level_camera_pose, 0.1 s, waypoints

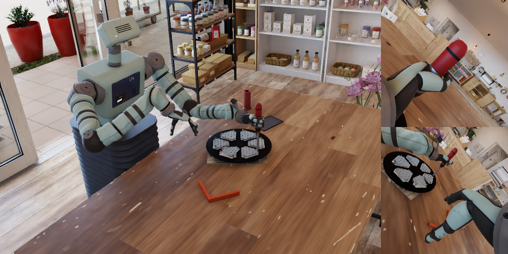R -82 791 1395, 1 100 0, 100 -1 -3, 81, tips 13 -11 103, 18 87 105, 3 89 105. L 239 814 1452, 6 -1 -100, -99 -9 -6, 0, tips 30 -53 86, 17 -31 58, 5 -31 57. Base. Camera 1007, -3 48 88, 100 7 0
R479698599501600500600499497081t500500500i500500500m500500500 L560703613506499400401491494000t500500500i500500500m500500500 B500500500

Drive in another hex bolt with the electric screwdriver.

Ri500501499 L559705614505500400401491495000t499498499i501492489m500492492
